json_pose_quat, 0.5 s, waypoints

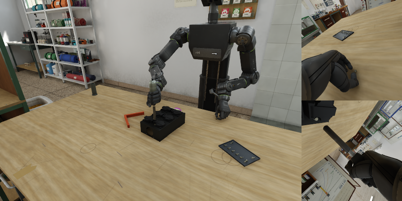R 752 -51 219, 96 -25 -10, 24 96 -16, 0, tips 31 55 85, 16 28 62, 5 26 63, -7 23 60, -18 22 59. L 360 183 5, 22 -26 -94, -76 -65 0, 4, tips 15 -27 91, 15 -52 91, 5 -36 62, -8 -34 56, -18 -33 49. Base. Camera 1338 426 577, -72 -55 -42, -59 81 -5
{"right": {"position": [0.752, -0.051, 0.219], "rotation": [0.657, 0.035, 0.740, -0.140], "gripper": 0.000, "thumb": [0.031, 0.055, 0.085], "index": [0.016, 0.028, 0.062], "middle": [0.005, 0.026, 0.063], "ring": [-0.007, 0.023, 0.060], "little": [-0.018, 0.022, 0.059]}, "left": {"position": [0.360, 0.183, 0.005], "rotation": [0.073, 0.895, -0.411, 0.158], "gripper": 0.004, "thumb": [0.015, -0.027, 0.091], "index": [0.015, -0.052, 0.091], "middle": [0.005, -0.036, 0.062], "ring": [-0.008, -0.034, 0.056], "little": [-0.018, -0.033, 0.049]}, "base": [0.000, 0.000, 0.000]}

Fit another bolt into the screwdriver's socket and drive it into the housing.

{"right": {"position": [0.751, -0.051, 0.220], "rotation": [0.655, 0.035, 0.742, -0.140], "thumb": [0.028, 0.058, 0.084], "index": [0.018, 0.037, 0.045], "middle": [0.004, 0.038, 0.047], "ring": [-0.008, 0.036, 0.042], "little": [-0.018, 0.032, 0.039]}, "left": {"position": [0.363, 0.181, 0.020], "rotation": [0.094, 0.765, -0.626, 0.117], "index": [0.015, -0.051, 0.091], "middle": [0.005, -0.037, 0.062], "little": [-0.018, -0.033, 0.050]}}
